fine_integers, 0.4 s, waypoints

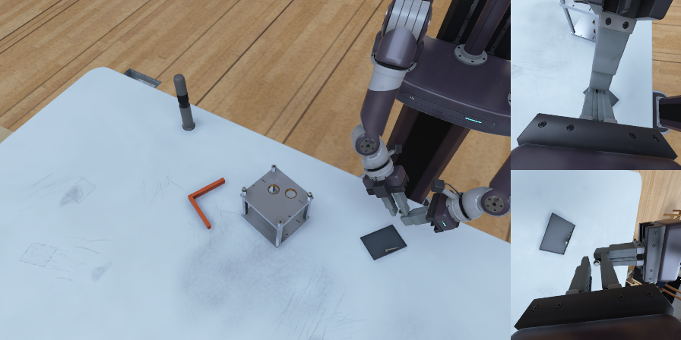R 432 -7 957, 12 64 -76, -10 77 63, 21. L 436 22 940, 13 -64 -76, -99 0 -17, 4. Base. Camera 1066 -72 1863, -50 -29 -81, -49 87 0
43215,-658,95708,-865,28158,10123,2072,43582,2242,93968,18189,-19231,8303,379,0,0,0

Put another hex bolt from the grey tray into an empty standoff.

43267,-673,95721,-860,28174,10163,0,43574,2219,93973,18191,-19233,8299,9,-10,25,1
